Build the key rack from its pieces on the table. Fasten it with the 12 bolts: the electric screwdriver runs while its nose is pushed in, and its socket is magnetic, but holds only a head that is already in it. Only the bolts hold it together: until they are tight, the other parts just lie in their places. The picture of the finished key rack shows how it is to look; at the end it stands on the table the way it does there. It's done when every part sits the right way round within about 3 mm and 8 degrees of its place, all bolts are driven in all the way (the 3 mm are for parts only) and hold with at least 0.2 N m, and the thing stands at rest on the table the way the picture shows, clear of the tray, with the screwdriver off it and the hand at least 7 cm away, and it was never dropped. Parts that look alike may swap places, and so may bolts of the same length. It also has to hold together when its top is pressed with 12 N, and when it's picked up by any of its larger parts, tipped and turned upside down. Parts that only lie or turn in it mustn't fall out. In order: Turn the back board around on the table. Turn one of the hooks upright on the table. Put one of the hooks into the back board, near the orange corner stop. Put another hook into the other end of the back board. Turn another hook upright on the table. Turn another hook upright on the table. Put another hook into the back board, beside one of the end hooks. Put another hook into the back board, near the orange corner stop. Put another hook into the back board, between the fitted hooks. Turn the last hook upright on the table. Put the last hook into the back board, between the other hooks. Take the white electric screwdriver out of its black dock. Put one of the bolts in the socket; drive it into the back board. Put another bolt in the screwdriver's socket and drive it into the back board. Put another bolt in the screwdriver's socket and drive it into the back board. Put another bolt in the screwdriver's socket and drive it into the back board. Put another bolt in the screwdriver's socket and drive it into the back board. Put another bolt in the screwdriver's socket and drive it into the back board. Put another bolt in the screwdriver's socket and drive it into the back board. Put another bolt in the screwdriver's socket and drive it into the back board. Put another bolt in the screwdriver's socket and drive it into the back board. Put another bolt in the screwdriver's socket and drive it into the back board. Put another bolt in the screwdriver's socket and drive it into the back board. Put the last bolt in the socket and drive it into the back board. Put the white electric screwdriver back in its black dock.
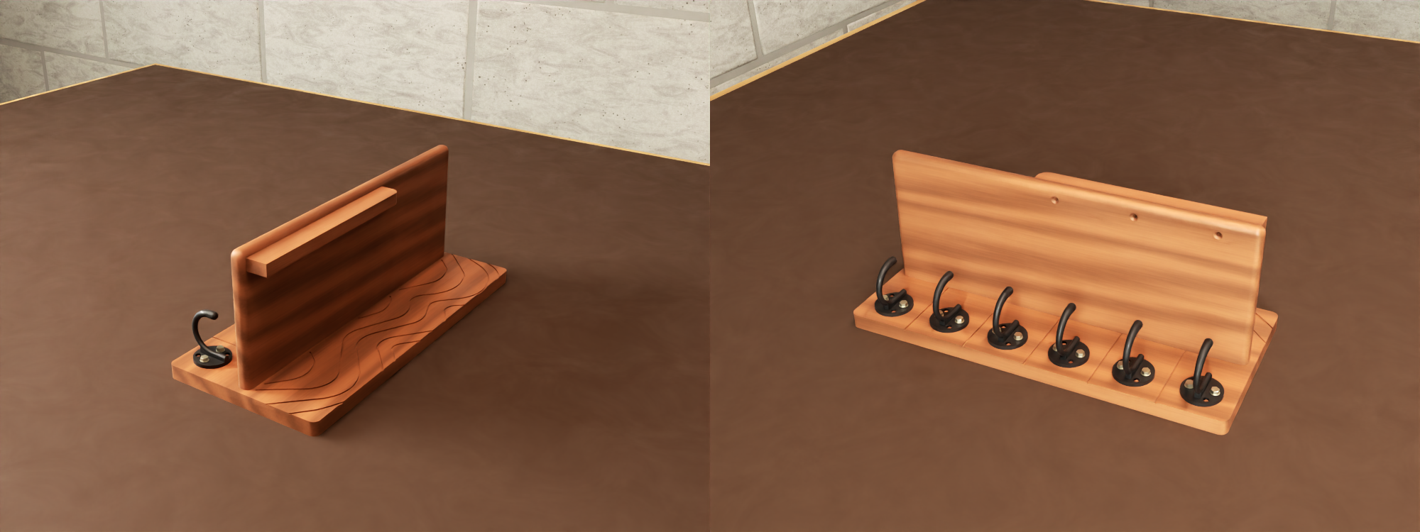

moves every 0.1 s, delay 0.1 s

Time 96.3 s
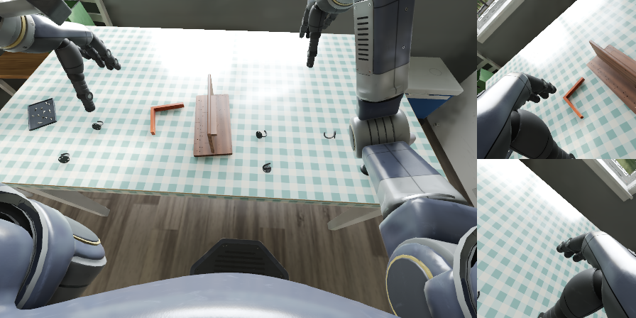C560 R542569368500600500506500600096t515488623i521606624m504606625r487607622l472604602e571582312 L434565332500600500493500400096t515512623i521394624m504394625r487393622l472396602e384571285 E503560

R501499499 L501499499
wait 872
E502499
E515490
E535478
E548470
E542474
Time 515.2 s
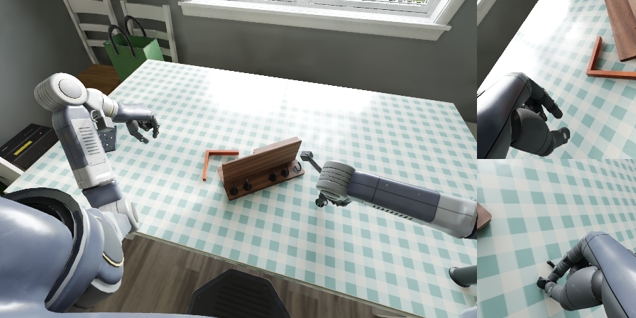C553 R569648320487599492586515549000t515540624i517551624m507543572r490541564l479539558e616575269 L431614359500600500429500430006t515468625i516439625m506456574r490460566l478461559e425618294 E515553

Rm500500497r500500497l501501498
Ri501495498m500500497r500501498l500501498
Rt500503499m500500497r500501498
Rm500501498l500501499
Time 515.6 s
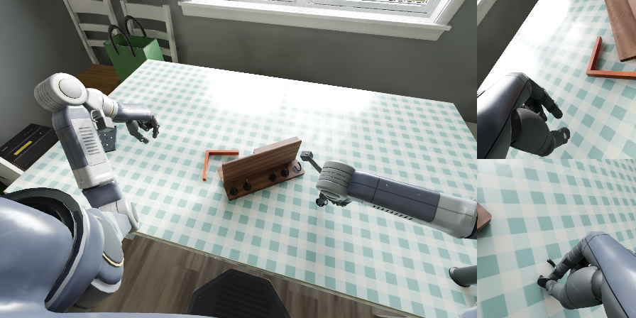C553 R569648320487599492586515549000t515541623i517552625m507543568r490541560l479540555e616575269 L431614359500600500429500430006t515468625i516439625m506456574r490460566l478461559e425618294 E515553

Rt501504499
hold
hold
Ri500496499
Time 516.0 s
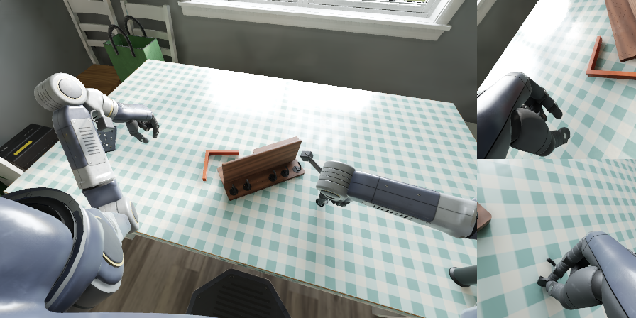C553 R569648320487599492586515549000t515541624i517551625m507544566r490541559l479541554e616575269 L431614359500600500429500430006t515468625i516439625m506456574r490460566l478461559e425618294 E515553

R500499499500499499500
R498495499502498497500
R495491499505495494500
R490492501510489486500
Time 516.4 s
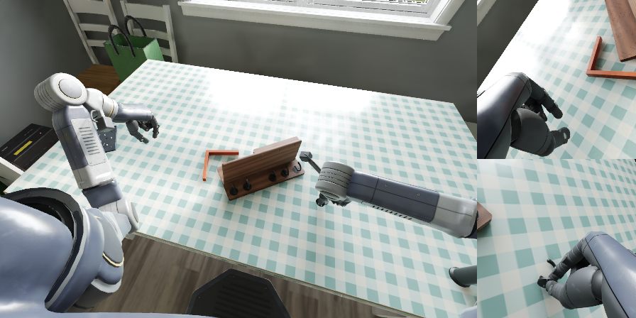C553 R569647320489599493586513550000t515541624i517552625m507544566r490541559l479541554e616574270 L431614359500600500429500430006t515468625i516439625m506456574r490460566l478461559e425618294 E515553

R485495502515483479500
R481498502519480478500
R480502502521480479500e467505533
R479505503523481481500
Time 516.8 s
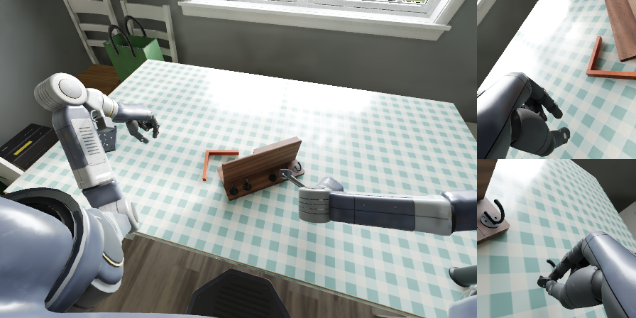C553 R565645322511599510574485565000t515541624i517552625m507544566r490541559l479541554e608573280 L431614359500600500429500430006t515468625i516439625m506456574r490460566l478461559e425618294 E515553

R479506503522482484500e467521521
R483507503516487489500e479524507
R487507501509493494500e490523498
R492505496504497498500e497518494
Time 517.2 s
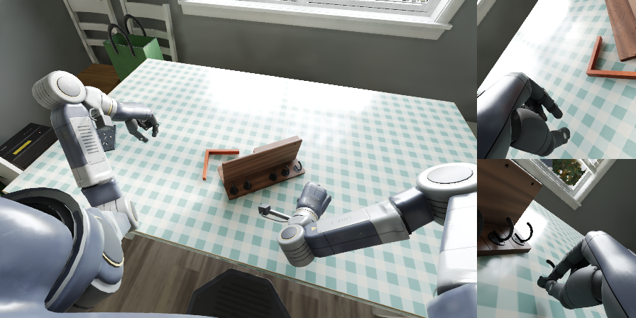C553 R557646325528585545546447571000t515541624i517552625m507544566r490541559l479541554e595580289 L431612359500600500429500430006t515468625i516439625m506456574r490460566l478461559e425617294 E515553

R494505492
R496505491e500513493
R496505491e501515492
R497505491500500500500i501495498
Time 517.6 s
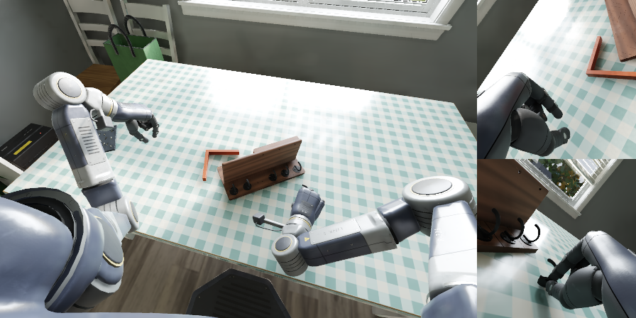C553 R553649324529581551541442570000t515541624i517552625m507544566r490541559l479541554e594587287 L431613359500600500429500430006t515468625i516439625m506456574r490460566l478461559e425618294 E515553

R497505493t501503499i501495498e500511494
Rt500501500i500497499
R500502497t500499500i500498500
Rt500499499i500500499
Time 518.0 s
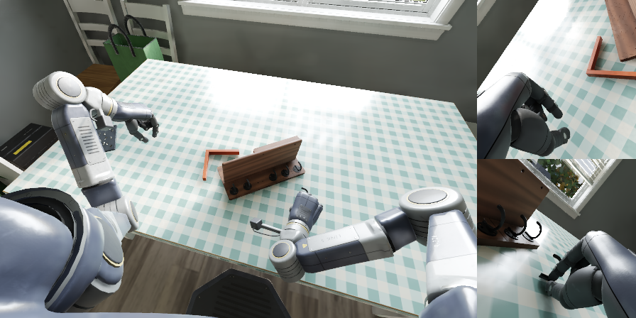C553 R551650321529581551541441569000t515540624i516555626m507544566r490541559l479541554e594591285 L431613359500600500429500430006t515468625i516439625m506456574r490460566l478461559e425618295 E515553

R501501499t500498499i500501499
Rt500496500i499505499
Rt500494500i498512500m500499504r500499503l500499502
Rt500494501i499510499m500499505r500499505l499500503
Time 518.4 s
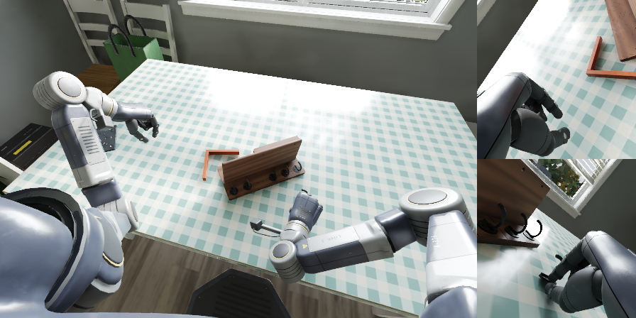C553 R551650320529581551541441570000t515537624i516553626m507544566r490541559l479541554e594592285 L431613359500600500429500430006t515468625i516439625m506456574r490460566l478461559e425618295 E515553

Rt501493501i500503499m500500502
Rt500493502i500498500m500500502r500500503l500499504
R500500498t500492501i500498500m500500502r500500502
R498500494t500492502l501499502e500505496
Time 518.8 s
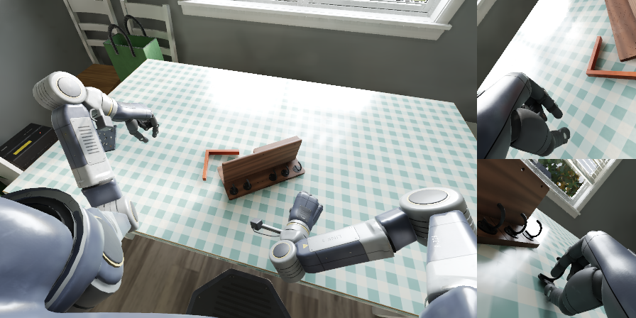C553 R551650321529581551541441570003t515535623i515562625m507544570r490540564l478541557e594591285 L431613359500600500429500430006t515468625i516439625m506456574r490460566l478461559e425618295 E515553

R496499489t500492502m499500502r500500501e500511492
R494498485t500492502m499500502e501516488
R493495484e504522480
R494489488m500500501e507521476
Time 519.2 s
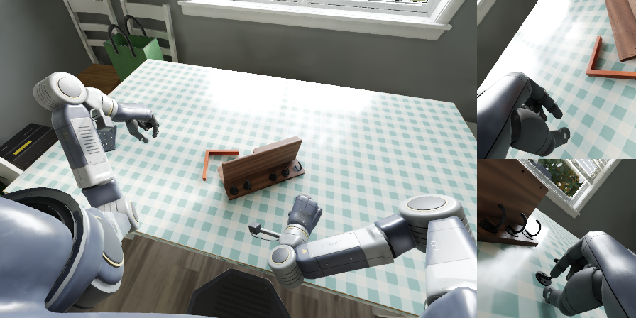C553 R550650318529581551541441570005t515532624i515561625m506543573r490540566l479539559e594595282 L431613359500600500429500430006t515468625i516439625m506456574r490460566l478461559e425618294 E515553

R498484494499500501500t500495500i500502500e510515477
R502483500495499505500t500502499e517505478
R505484506489499509500t500504499e524496477
R510486513482498515500
